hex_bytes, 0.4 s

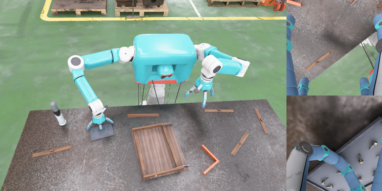R -240 1100 667, 0 100 -1, 31 -1 -95, 0, tips 0 -2 109, 83 0 118, 0 7 112, -82 0 119. L 339 754 663, 0 100 0, -100 0 -10, 126, tips 0 73 123, 73 0 123, 0 -73 123, -73 0 123. Base. Camera 1105, 3 76 65, 100 -4 0

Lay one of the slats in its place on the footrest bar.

7F17BF809800800800FFF80080C8027C180081E8007F17F38288008117FF800800800800800000800800800800800800800800800800800800800800800
